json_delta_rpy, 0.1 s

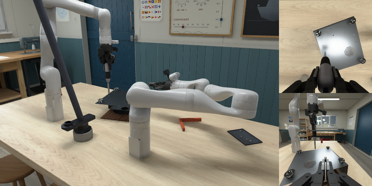R 430 -151 208, 0 100 -9, 100 0 0, 2. L 342 137 302, -1 0 -100, 0 -100 0, 31. Camera -679 -907 599, 75 58 -31, 61 -79 -2

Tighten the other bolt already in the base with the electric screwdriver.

{"right": {"grip": 0.01}, "left": {"position": {"x": 0.2, "y": 0.0, "z": -2.4}, "grip": 0.25}}
